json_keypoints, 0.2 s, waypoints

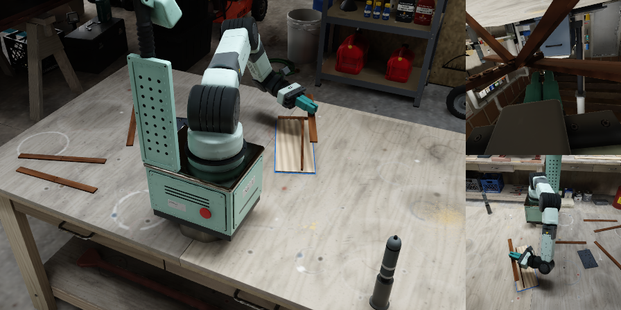R 493 -134 151, -33 -93 -14, 94 -33 -2, 6. Camera -927 -554 1003, 72 37 -58, 45 -89 -1
{"arm": {"points": [532.2, -21.9, 168.5, 480.6, -129.8, 151.8, 505.3, -138.3, 151.2]}}

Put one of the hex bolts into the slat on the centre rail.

{"arm": {"points": [532.4, -22.9, 165.5, 483.7, -131.8, 148.7, 502.6, -138.3, 148.3]}}
